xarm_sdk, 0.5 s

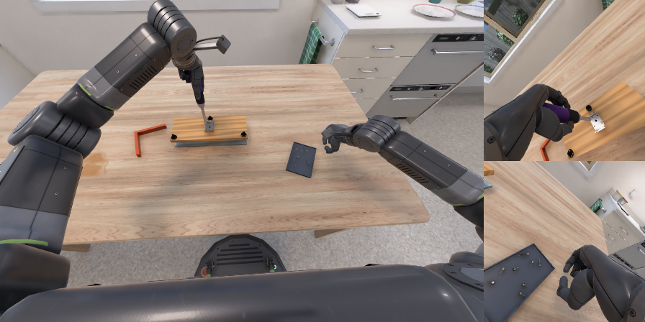R 465 -348 56, 0 0 -100, 99 -11 0, 1, tips 17 35 106, 18 59 108, 6 44 74, -10 40 66, -21 39 59. L 605 110 213, -7 7 -99, -100 -2 7, 23, tips 16 -27 124, 24 -65 125, 6 -65 125, -10 -40 62, -21 -40 56. Base. Head -3 53. Camera 109 -6 554, 53 -3 -85, -6 -100 0
right.set_servo_cartesian([464.8, -347.6, 56.1, 179.9, -0.2, 83.6])
right.set_gripper_position(10)
right.move_thumb(17.4, 35.1, 106.3)
right.move_index(18.3, 58.9, 107.7)
right.move_middle(6.1, 43.7, 74.1)
right.move_ring(-9.9, 40.2, 66.1)
right.move_little(-21.5, 39.4, 59.1)
left.set_servo_cartesian([605.0, 110.0, 212.7, 175.9, 4.4, -89.1])
left.set_gripper_position(202)
left.move_thumb(15.7, -27.4, 123.8)
left.move_index(24.2, -65.0, 125.4)
left.move_middle(6.4, -65.4, 124.9)
left.move_ring(-10.0, -40.1, 62.4)
left.move_little(-20.9, -40.1, 55.8)
base.move(0.0, 0.0, 0.0)
head.move(-3.4, 52.8)

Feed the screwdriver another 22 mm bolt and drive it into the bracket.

right.set_servo_cartesian([464.8, -347.7, 56.1, 179.9, -0.3, 83.6])
right.set_gripper_position(14)
right.move_thumb(17.4, 34.7, 106.3)
right.move_index(18.2, 59.0, 107.7)
right.move_middle(6.0, 43.7, 74.2)
right.move_ring(-9.9, 40.3, 66.3)
right.move_little(-21.3, 39.4, 59.2)
left.set_servo_cartesian([604.5, 110.1, 204.5, 175.6, 4.2, -89.2])
left.set_gripper_position(69)
left.move_thumb(18.4, -57.0, 112.3)
left.move_index(21.2, -47.5, 119.4)
left.move_middle(5.4, -50.4, 118.9)
left.move_ring(-10.0, -40.6, 57.9)
left.move_little(-20.9, -40.5, 52.5)
